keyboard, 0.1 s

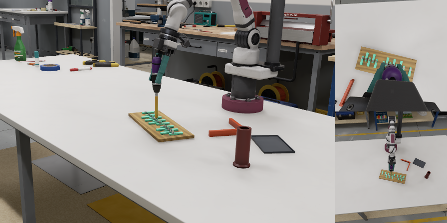R -36 284 1400, -28 94 -18, -52 0 85, 32. Camera 1213, 1 27 96, 100 -2 0

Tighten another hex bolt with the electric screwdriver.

> d1 r2 s2 x6
